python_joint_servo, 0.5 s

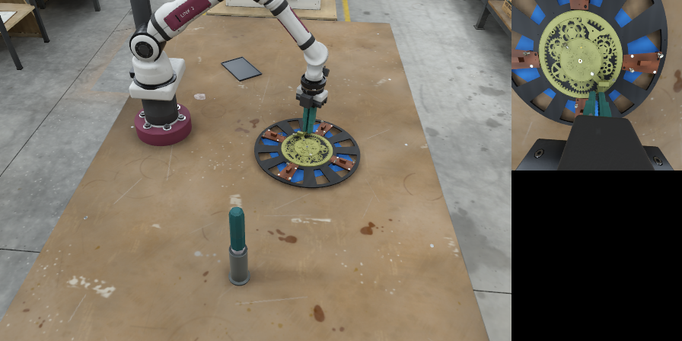R joints -1 48 92 -12 47 109, 446 8 792, 0 0 -100, -87 50 0, 5. Camera 385 -996 1563, -7 72 -69, 100 10 0
arm.servo_j([-0.019, 0.832, 1.607, -0.216, 0.815, 1.902])
arm.gripper.move(0.005)

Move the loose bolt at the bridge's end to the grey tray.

arm.gripper.move(0.006)
